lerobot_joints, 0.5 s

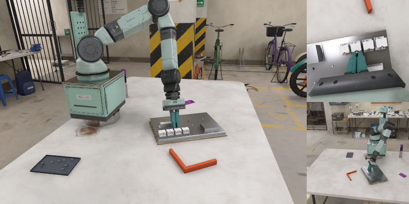R joints -33 60 -31 122 -62 -5 -38, 413 -72 803, 17 -35 -92, -90 -44 0, 6. Camera 550 -932 1271, -25 89 -37, 97 26 -2
{"j1.pos": -32.6, "j2.pos": 59.8, "j3.pos": -31.2, "j4.pos": 122.4, "j5.pos": -61.6, "j6.pos": -4.7, "j7.pos": -37.6, "grip.pos": 6}

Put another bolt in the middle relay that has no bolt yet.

{"j1.pos": -33.1, "j2.pos": 60.9, "j3.pos": -31.7, "j4.pos": 122.1, "j5.pos": -61.0, "j6.pos": -5.5, "j7.pos": -37.5, "grip.pos": 4}
